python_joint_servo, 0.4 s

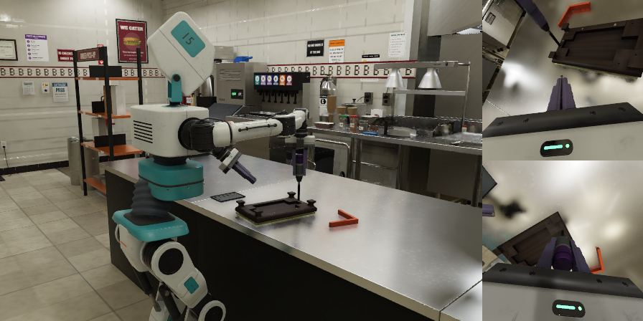R joints 95 17 -92 54 -86 92 -9, 605 -147 166, 0 0 -100, 72 -70 0, 33. L joints 67 47 -88 125 -147 49 19, 485 35 111, 56 -51 -65, -83 -40 -40, 2. Torso joints 325. Base. Camera -669 -1424 588, 58 79 -20, 80 -60 0
right.servo_j([1.650, 0.294, -1.604, 0.943, -1.508, 1.607, -0.153])
right.gripper.move(0.033)
left.servo_j([1.177, 0.827, -1.539, 2.178, -2.564, 0.855, 0.325])
left.gripper.move(0.002)
torso.move(0.325)
base.move(0.000, 0.000, 0.000)

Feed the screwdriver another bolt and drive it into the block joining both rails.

right.servo_j([1.684, 0.380, -1.548, 1.071, -1.464, 1.608, -0.172])
right.gripper.move(0.000)
left.servo_j([1.175, 0.827, -1.539, 2.179, -2.567, 0.855, 0.326])
left.gripper.move(0.000)
